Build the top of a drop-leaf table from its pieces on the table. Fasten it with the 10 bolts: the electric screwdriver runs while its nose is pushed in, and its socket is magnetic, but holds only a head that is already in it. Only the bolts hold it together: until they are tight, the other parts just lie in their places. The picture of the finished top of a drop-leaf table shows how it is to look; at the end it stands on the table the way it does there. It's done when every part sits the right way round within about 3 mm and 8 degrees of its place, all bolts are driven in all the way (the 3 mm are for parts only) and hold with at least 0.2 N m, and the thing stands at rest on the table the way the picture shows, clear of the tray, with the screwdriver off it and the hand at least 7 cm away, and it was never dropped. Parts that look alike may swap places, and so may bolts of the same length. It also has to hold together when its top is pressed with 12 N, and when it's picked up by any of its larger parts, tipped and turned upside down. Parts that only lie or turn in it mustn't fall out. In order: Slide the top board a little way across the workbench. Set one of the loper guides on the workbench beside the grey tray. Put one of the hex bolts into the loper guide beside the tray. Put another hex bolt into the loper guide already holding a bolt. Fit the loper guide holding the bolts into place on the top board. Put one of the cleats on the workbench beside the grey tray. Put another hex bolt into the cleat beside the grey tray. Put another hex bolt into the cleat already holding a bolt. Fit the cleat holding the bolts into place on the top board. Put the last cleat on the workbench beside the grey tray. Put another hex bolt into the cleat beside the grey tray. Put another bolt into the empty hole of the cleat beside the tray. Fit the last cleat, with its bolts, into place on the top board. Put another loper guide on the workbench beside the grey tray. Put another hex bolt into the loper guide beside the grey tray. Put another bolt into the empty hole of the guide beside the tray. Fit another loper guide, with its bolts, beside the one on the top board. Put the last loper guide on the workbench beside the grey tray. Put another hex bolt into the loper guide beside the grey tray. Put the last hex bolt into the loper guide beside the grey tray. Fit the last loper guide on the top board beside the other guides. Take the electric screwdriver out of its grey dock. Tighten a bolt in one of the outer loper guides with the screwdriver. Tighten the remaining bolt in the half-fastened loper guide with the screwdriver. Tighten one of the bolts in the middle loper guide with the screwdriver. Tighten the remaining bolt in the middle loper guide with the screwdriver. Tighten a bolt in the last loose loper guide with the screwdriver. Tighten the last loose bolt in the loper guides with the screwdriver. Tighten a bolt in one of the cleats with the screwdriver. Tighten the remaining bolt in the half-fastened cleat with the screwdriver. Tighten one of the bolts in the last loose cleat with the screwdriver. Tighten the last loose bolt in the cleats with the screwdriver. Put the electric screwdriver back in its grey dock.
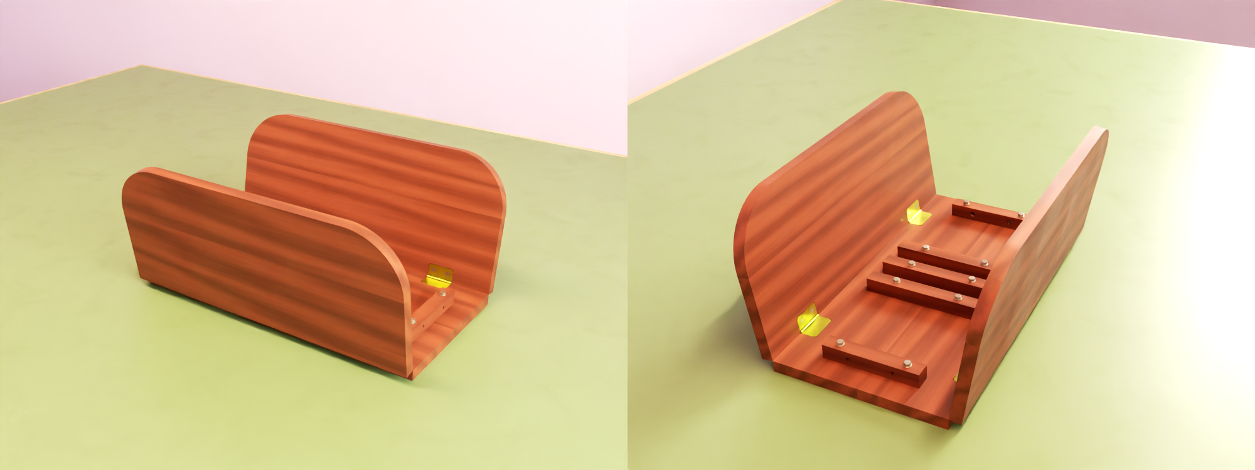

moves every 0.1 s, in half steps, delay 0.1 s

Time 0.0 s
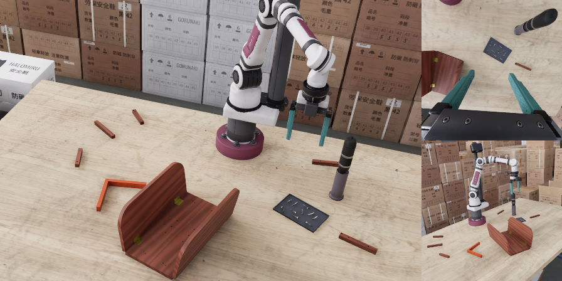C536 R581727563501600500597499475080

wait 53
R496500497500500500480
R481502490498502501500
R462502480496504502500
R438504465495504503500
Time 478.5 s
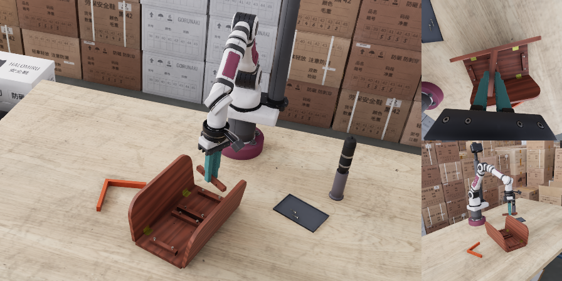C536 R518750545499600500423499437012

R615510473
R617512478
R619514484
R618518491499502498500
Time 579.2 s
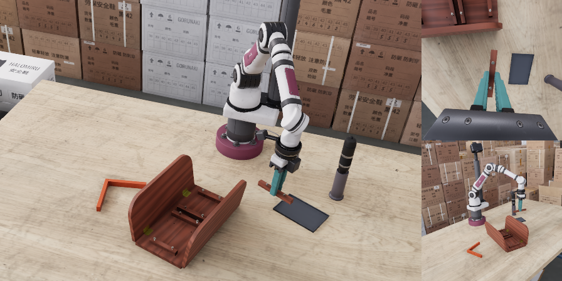C536 R561759546495600506566499575012

R394462498501490502500
R394464498499490503500
R392470497499490503500
R392474497502492504500
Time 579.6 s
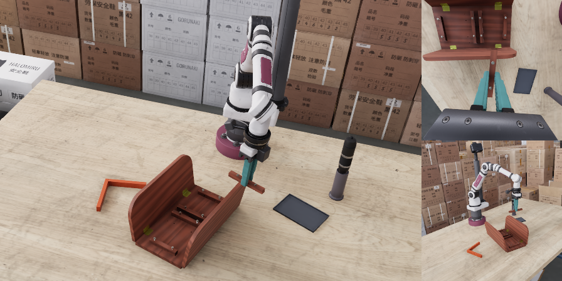C536 R539751546495600506561499579012

R392484497502492504500
R392494497499490503500
R401510497499490503500
R412528497499492503500
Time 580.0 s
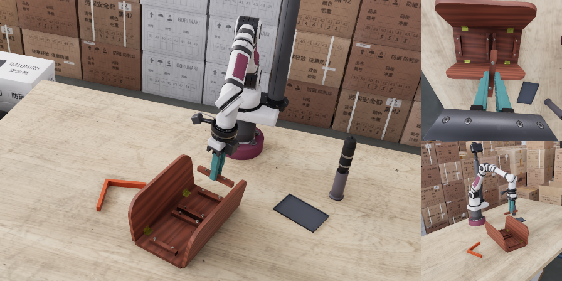C536 R517747545494600506556499583012

R430554497
R446576497501496502500
R464594497
R478602498498498501500
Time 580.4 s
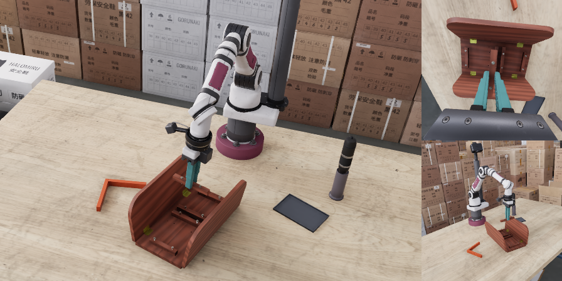C536 R503757544493600506553498585012

R490606498
R495604498
R497592499
R499574498
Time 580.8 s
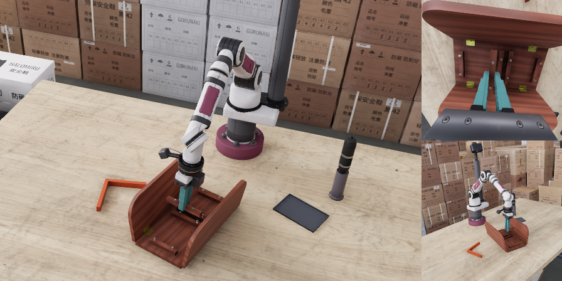C536 R499778544493600506552498585012

R502552499
R502534499
R500520500
R500512500
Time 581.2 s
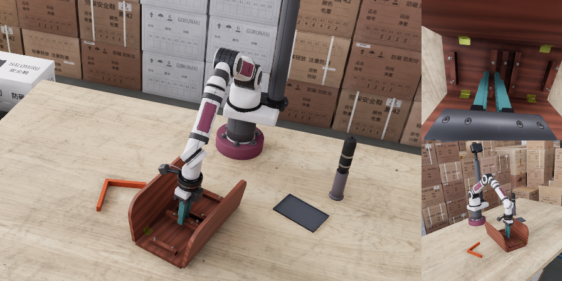C536 R499790544493600506552499585012

hold
hold
hold
hold
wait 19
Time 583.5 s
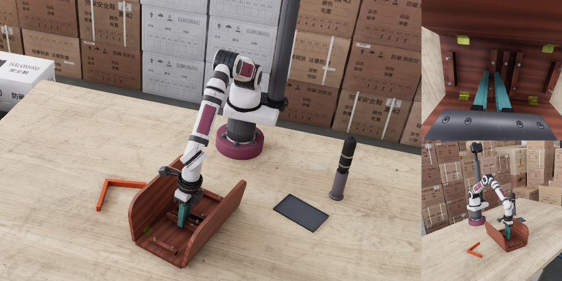C536 R499792544493600505552499585012

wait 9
R499502498
R499506498
R500508500
R500506500
R499506498
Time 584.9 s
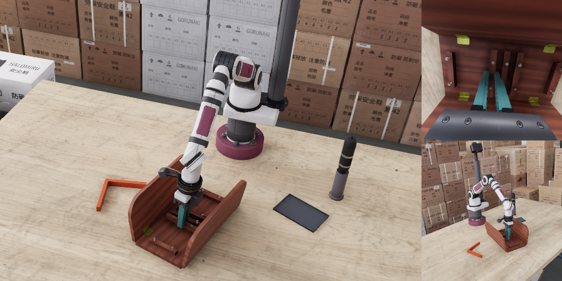C536 R499793544493600505552499585012

hold
R501502497
R504502500
hold
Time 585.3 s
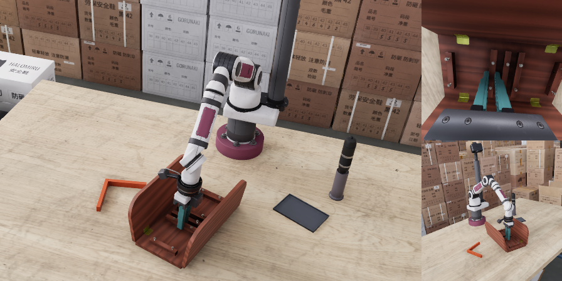C536 R499794543493600505552499585012

R502500504
R499500503
hold
R498500501
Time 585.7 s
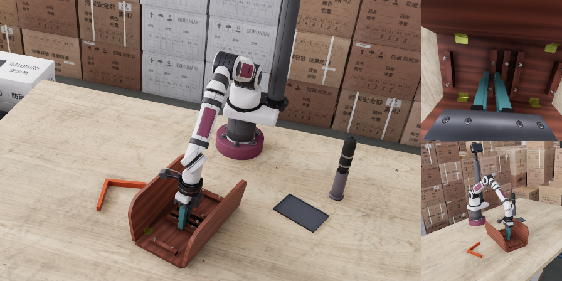C536 R500794544493600505552499585012

R496500500
hold
R498500496
hold
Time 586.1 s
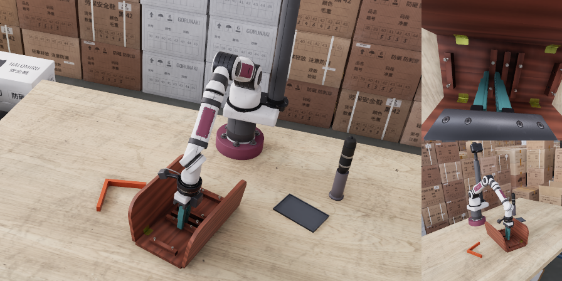C536 R499794544493600505552499585012

R501500497
R503502501
R504502500
R503500501
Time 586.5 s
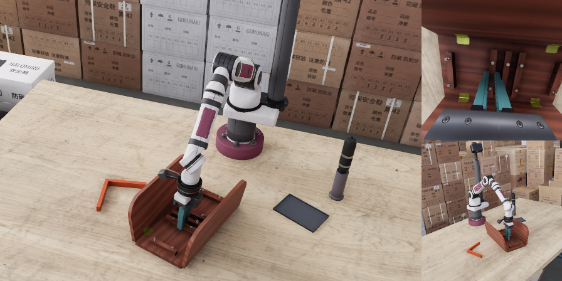C536 R499794544493600505552499585012

R501500502
hold
R498502501
R497504499
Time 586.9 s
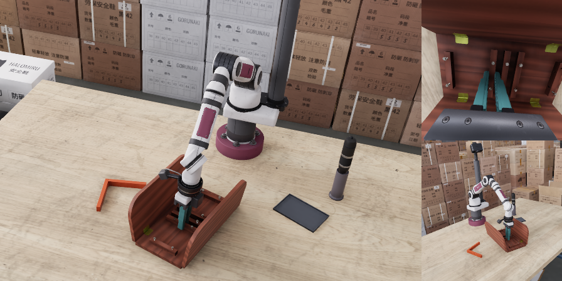C536 R500794544493600505552499585012

hold
R500504500
R500504500
R500504500
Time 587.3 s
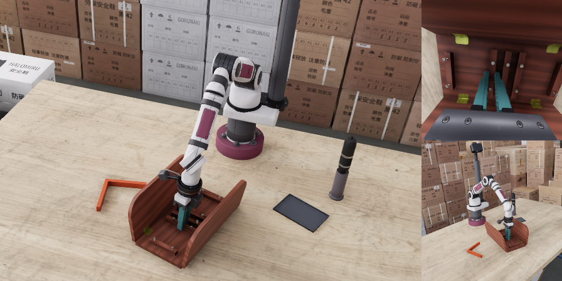C536 R499795544493600505552499585012

R500502500
hold
hold
hold
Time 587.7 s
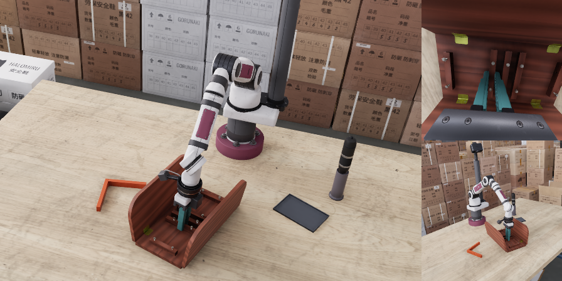C536 R499795544493600505552499585012

hold
hold
hold
R500504500
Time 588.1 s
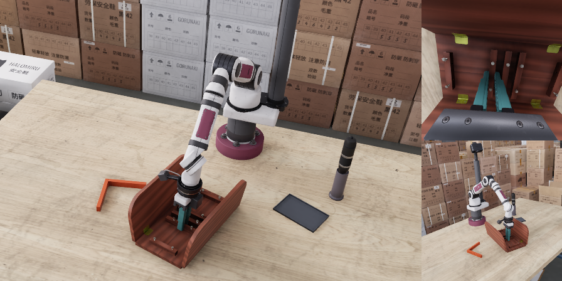C536 R499795544493600505552499585012

hold
R500506500
hold
R501506502
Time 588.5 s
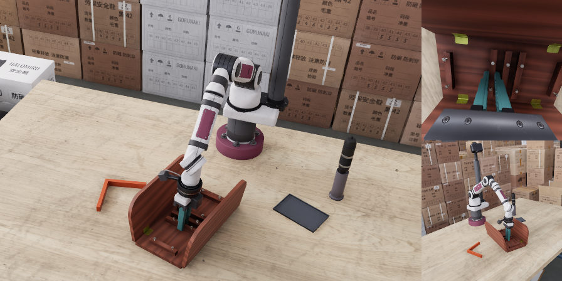C536 R499795544493600505552499585012

hold
hold
hold
hold
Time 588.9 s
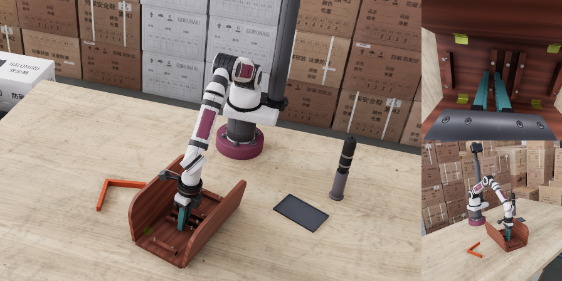C536 R499795544493600505552499585012

hold
hold
hold
hold
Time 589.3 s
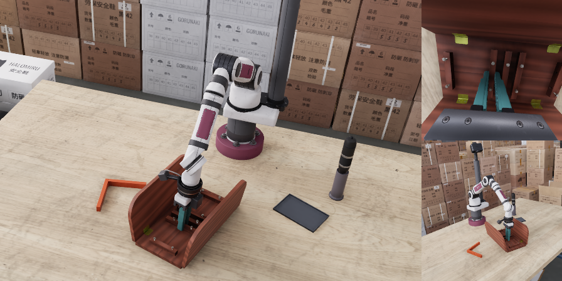C536 R499795544493600505552499585012

hold
hold
hold
hold
hold
